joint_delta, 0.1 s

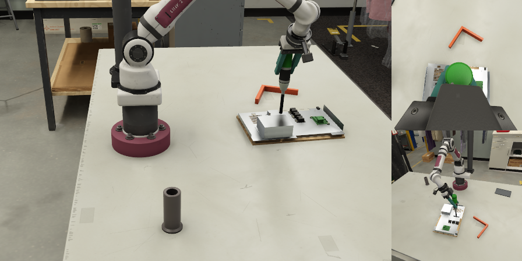R joints 0 37 87 13 74 -132, 445 122 930, -4 50 -86, 100 7 0, 33. Camera 1 -1324 1496, 11 88 -47, 99 -11 2

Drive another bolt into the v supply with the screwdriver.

R501500504503495499491
